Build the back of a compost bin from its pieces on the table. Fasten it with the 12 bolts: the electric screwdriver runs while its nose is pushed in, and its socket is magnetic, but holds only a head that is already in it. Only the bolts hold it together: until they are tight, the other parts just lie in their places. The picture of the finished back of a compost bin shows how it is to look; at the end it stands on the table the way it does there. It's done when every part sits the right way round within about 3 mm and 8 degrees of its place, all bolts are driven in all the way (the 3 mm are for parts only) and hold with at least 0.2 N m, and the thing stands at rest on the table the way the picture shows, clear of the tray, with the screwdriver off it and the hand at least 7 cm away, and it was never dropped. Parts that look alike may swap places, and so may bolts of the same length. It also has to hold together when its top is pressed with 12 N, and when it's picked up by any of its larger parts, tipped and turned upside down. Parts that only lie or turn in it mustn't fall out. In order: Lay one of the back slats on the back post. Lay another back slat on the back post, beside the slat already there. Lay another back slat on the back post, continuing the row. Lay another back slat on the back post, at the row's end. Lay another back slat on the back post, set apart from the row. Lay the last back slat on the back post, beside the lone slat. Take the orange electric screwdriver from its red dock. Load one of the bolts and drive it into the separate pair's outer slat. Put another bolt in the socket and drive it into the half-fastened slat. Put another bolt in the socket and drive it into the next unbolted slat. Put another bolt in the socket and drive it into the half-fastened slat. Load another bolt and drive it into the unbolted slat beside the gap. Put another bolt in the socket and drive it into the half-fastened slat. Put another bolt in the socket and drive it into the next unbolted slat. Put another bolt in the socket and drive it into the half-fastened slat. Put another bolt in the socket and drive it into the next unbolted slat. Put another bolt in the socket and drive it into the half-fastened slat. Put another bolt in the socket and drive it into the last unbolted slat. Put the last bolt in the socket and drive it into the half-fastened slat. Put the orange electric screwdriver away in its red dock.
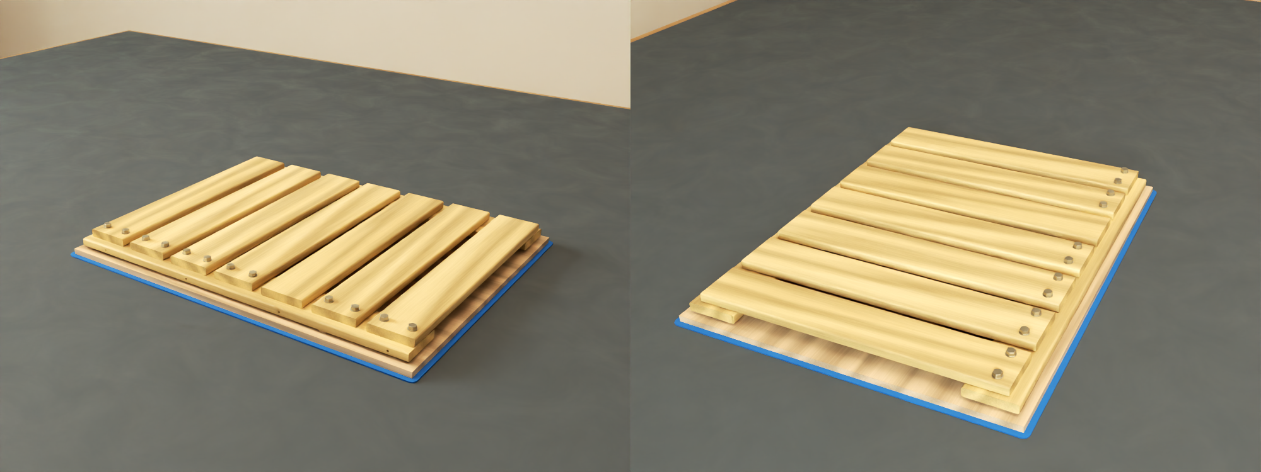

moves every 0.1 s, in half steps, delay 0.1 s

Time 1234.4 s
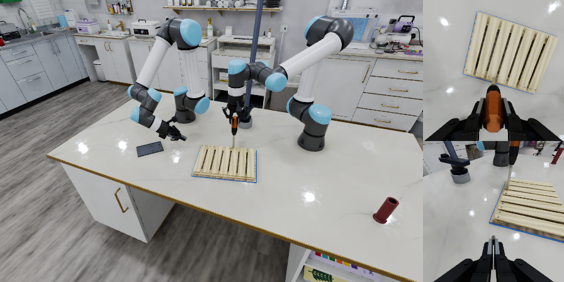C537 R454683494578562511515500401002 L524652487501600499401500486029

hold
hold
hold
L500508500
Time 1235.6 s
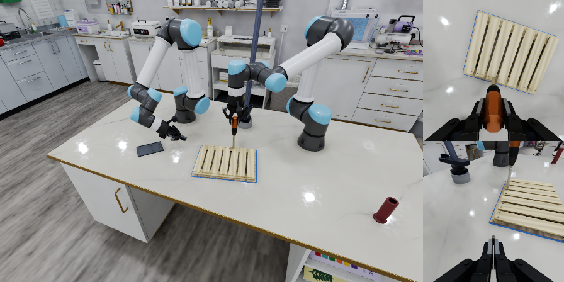C537 R454683494578562511515500401002 L524653487501600499401501485029

L500508500499502503500
hold
L500506500
hold
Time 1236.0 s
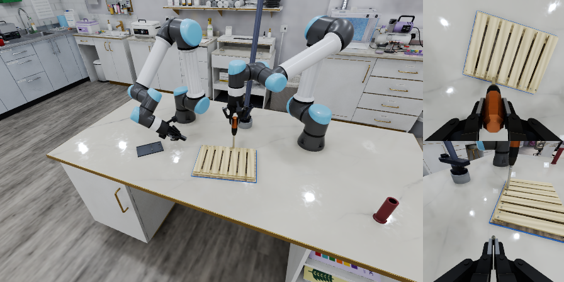C537 R454683494578562511515500401002 L524653488500600499401500486029

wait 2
L500506500
L500500500
L500496500
L500496500
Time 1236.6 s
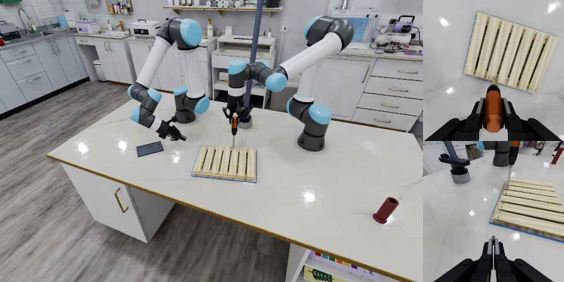C537 R454683494578562511515500401002 L524652488500600499401500486029

L500496500
L499492498
L497488499
L498482501
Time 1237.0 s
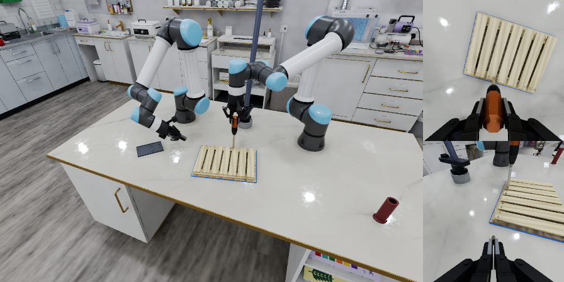C537 R454683494578562511515500401002 L524652487500600499401500486029

L496480501
L494478502501500502500
L487480504499500504500
L472482511499500511500
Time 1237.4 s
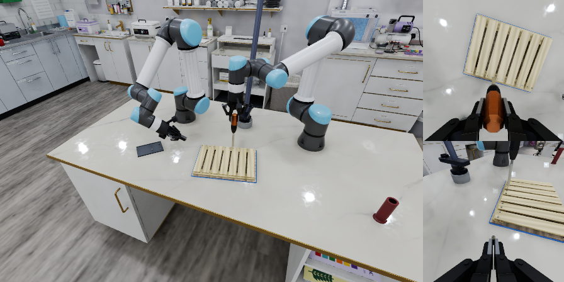C537 R454683494578562511515500401002 L523647488498600499401498486029

L451484518497500518500
L431480520496500527500
L417476524496500533500
L404474528495500537500
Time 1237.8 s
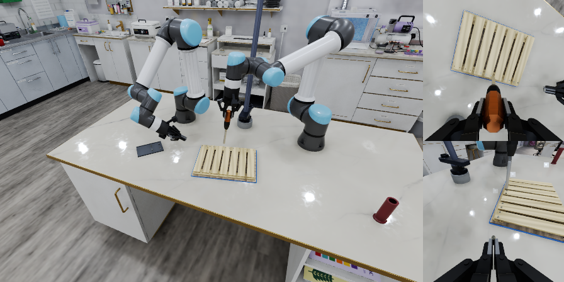C537 R454683494578562511515500401002 L511643492483599496402483486029

L402474529495500537500
L412476526496500535500
L421482523497500530500
L436496516497500522500
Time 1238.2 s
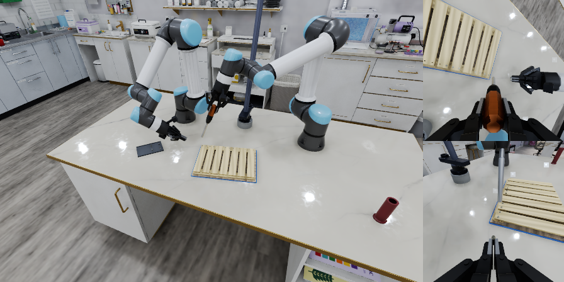C537 R454683494578562511515500401002 L491638498460591493410459487029

L455504510499500515500
L475508502499500511500
L489506499
hold
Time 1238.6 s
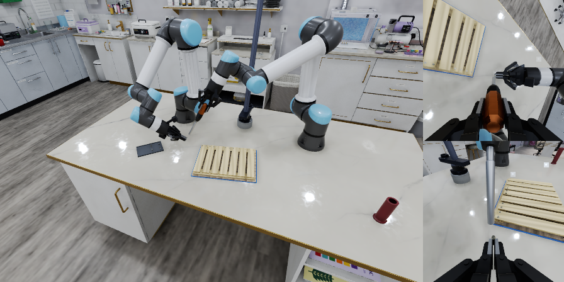C537 R454683494578562511515500401002 L483639499451587492414451488029

hold
hold
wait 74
R502498499501500497500
R503494503501500491500
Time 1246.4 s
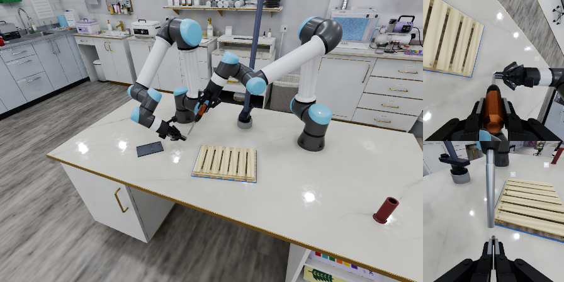C537 R454683494578562511514500401002 L482640499451587492414450488029

R506492505501500485500
R508494506503502478500
R508494506504500480500
R506492505502500487500
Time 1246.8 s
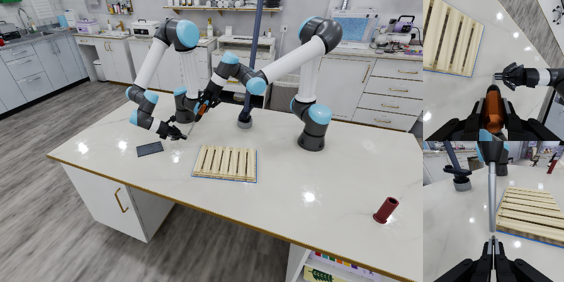C537 R455681495585551512514500401002 L482640499451587492414450488029

R505492503502500493500
hold
R503498501
R503496501
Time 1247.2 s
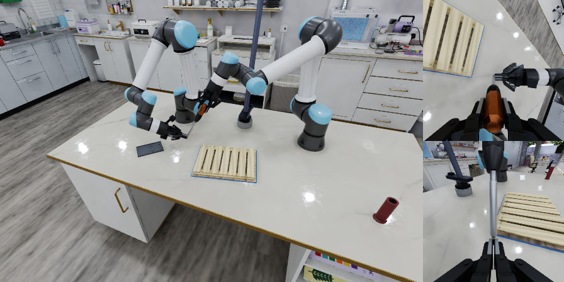C537 R456680496587548512514500401002 L482640499451587492414450488029

R504496501
L500500500
R504500501
R504500501
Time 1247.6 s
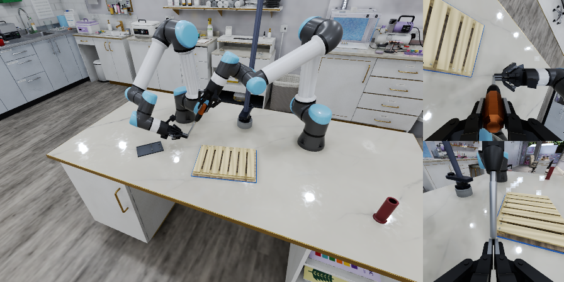C537 R457680496587548512514500401002 L483639499451587492414451488029

R504498499499500504500
R502496499498500513500
R500494500496500520500
R500492500497500522500
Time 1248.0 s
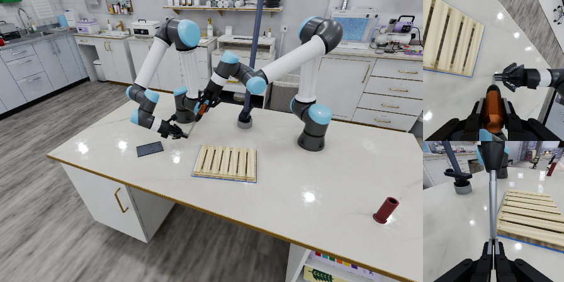C537 R457680496582556511514500401002 L483639499452587492414451488029

R502492499497500518500
R504490501
R507490502
R507490502
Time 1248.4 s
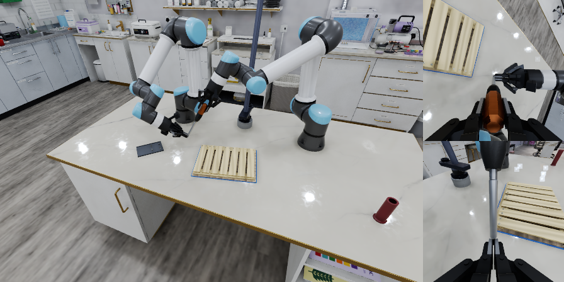C537 R457678496577563511514500401002 L483639499451587492414451488029

R507492502
hold
R502498499
R498502501
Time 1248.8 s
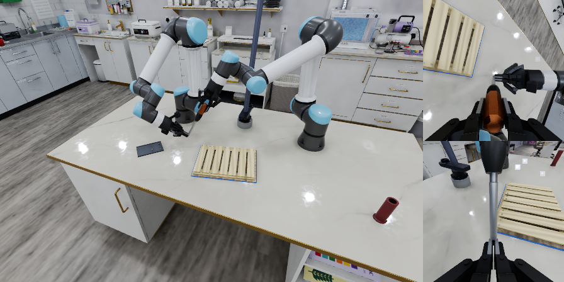C537 R458678496577563510514499401002 L483639499451587492414451487029

R498502501
R498500501
hold
hold
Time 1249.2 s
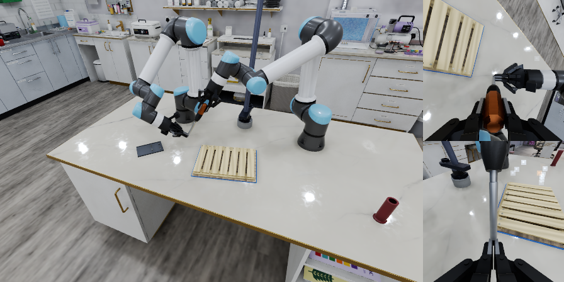C537 R457678496577563511514500401002 L483639499451587492414450488029

hold
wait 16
R500502500
R500504500502500499514
R500502500500500500504
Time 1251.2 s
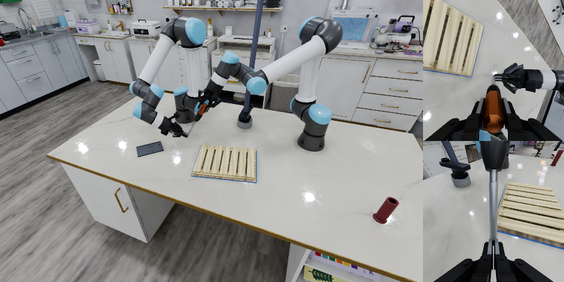C537 R457679496577562511514500401004 L482639499451587492414450488029

hold
hold
hold
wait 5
R497498499
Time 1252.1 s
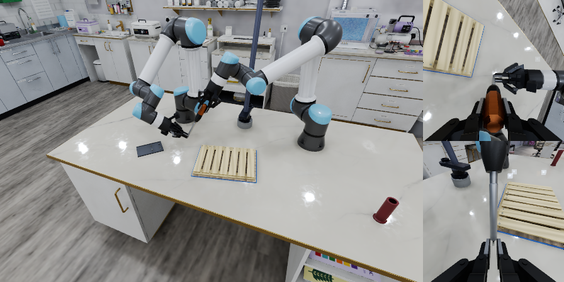C537 R457679496577563511514500401010 L482640499451587492414451488029

R493496498
R485490499 L501496502
R473484496498498501500 L504492501
R467486496494494502500 L508486499
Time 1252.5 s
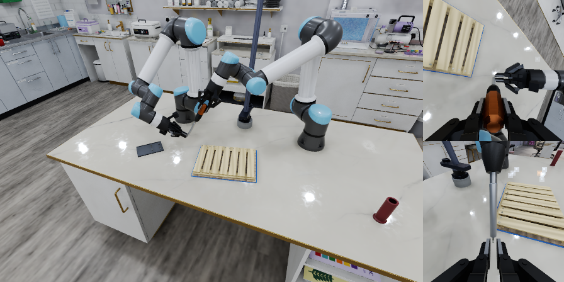C537 R453677495577563510514499401010 L483639499451587492414450488029

R468494500485488507500 L513484500
R465504503476478512500 L520486498501500496500
R454510502466468517500 L529496493501500491500
R444516503457458522500 L543504489502500487500
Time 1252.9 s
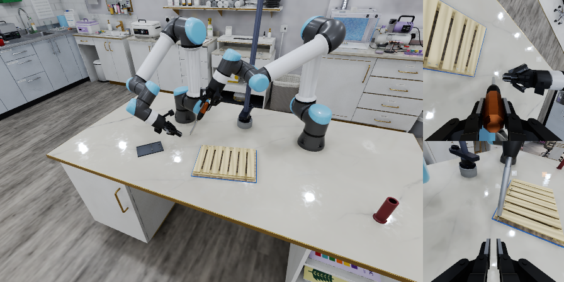C537 R445677495570571510530484406010 L487637499454588492412453487029

R437518501452448528500 L560508483502500480500
R433520500453442530500 L575508478503500476500
R432520503455438531500 L588508474504500472500
R430520505458436532500 L596510472504500467500
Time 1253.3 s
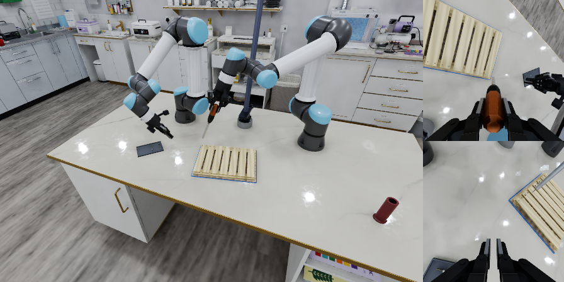C537 R431681496550586508570465437010 L503639494469595495406469487029

R432518505463434535500 L595508474504500467500
R432520505467430536500 L589508476504500467500
R432518505474430536500 L579510477504500472500
R436518504479432534500 L565514479503498476500
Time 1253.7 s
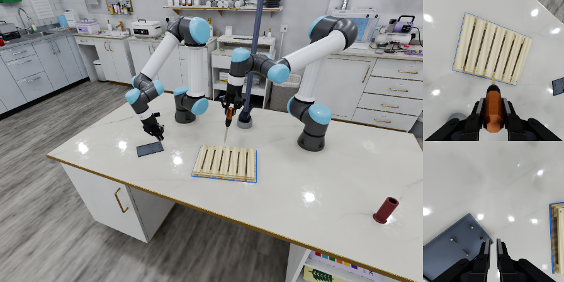C537 R416685497525597504596476489010 L522641489491600498401491486029

R440516502483436533500 L548522485501500483500
R451518503490448528500 L529522491501500489500
R461522504495460523500 L514518498
R475524502497474516500 L504510499499500498500
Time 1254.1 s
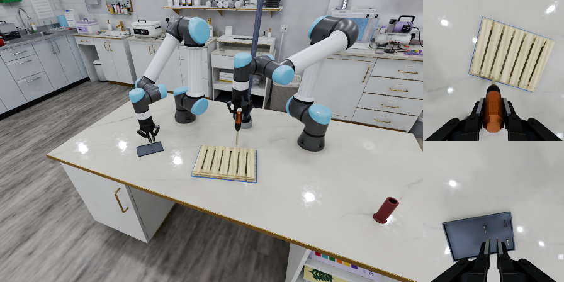C537 R405689498504600501595496530010 L529646487500600499401500486029

R488520502497486509500
R496514501499494504500
hold
R500502500
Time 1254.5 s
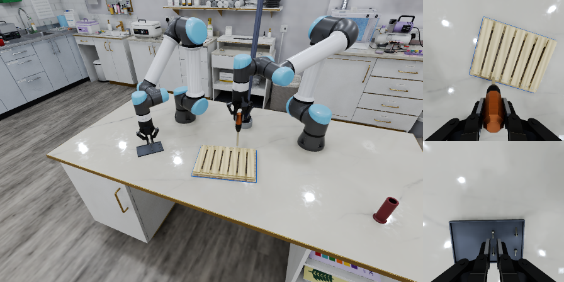C537 R403692498500600500593500536010 L529646487500600499401500486029

hold
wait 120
R500506500 L500504500
R499510498500498500500 L501506502
R500514500 L503506501
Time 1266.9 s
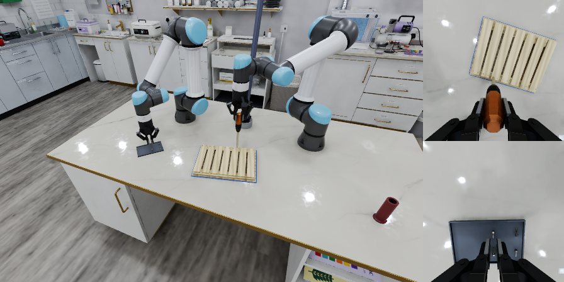C537 R403693498500600500593500536010 L529647487500600499401500486029

R500516500500498500500
R499516498500498500500 L500502500
R501514497
R500510500500498500500 L500500500
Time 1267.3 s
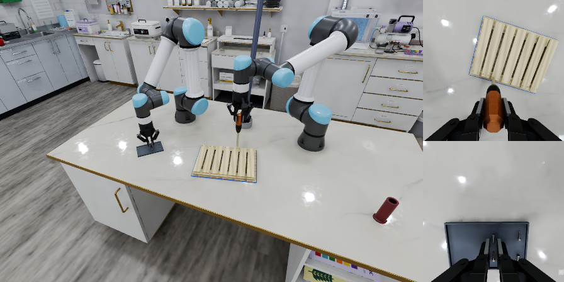C537 R403697497500600500593500538010 L529648487500600499401500486029

R500508500 L500500500
R500506500
R501504502 L500500500
L500502500
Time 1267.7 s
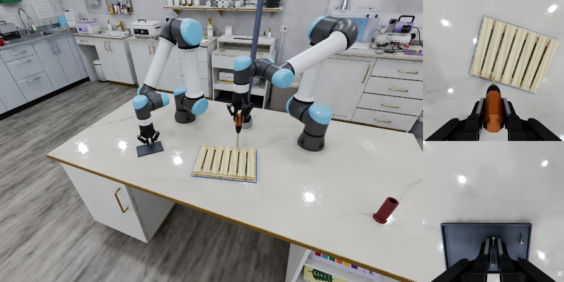C537 R403698497500600500592500538010 L529648487500600499401500486029

R501504502 L500504500
L500504500
L500504500
L500504500
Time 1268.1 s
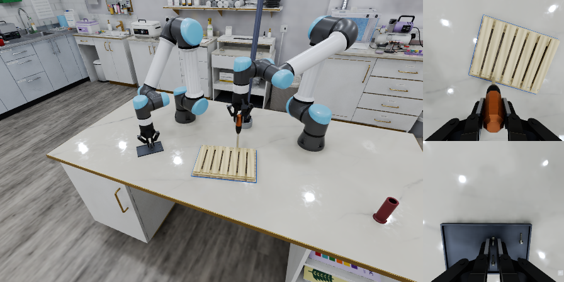C537 R403698498500600500592500538010 L529650487500600499401500486029

L500504500
hold
hold
hold
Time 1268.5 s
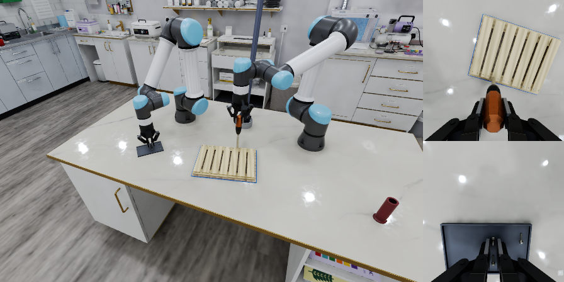C537 R403698498500600500592500538010 L530650487500600499401500486029

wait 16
R500504500502500499495 L500500500
R500504500502500499495 L500504500
R500504500499500498495 L500506500
L500510500
R501502502 L500512500
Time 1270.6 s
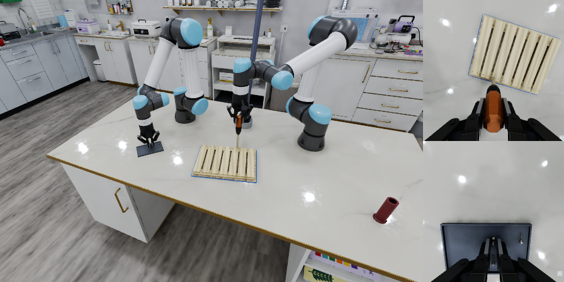C537 R403698497501600500592499538010 L529651487500600499401500486029

R502496499500500500490 L500510500
R502488499
R500472500500502500500
R502464499501504497500 L500508500
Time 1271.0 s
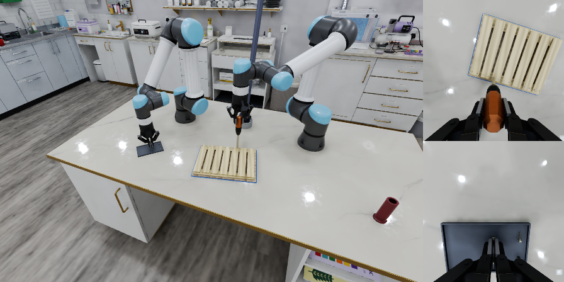C537 R403696498501600500592499538002 L529651487500600499401500486029

R512470498502512493500
R525482498505524488500
R537490497507540481500
R551494496509552476500
